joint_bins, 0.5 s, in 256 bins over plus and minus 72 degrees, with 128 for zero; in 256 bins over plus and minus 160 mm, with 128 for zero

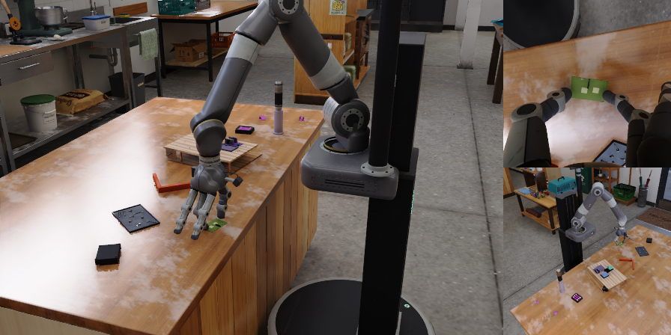R joints -27 26 15 124 -22 36 -34, 389 286 24, 0 0 -100, 22 98 0, 56, tips 0 -40 176, 30 125 157, 0 39 178, -30 125 157. Torso joints 662. Base. Camera -170 1495 751, 31 -87 -39, -94 -33 -2

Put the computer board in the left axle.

124 126 127 130 130 128 139 95 128 128 128 128 128 128 128 127 127 128 128 128 128 128 128 128
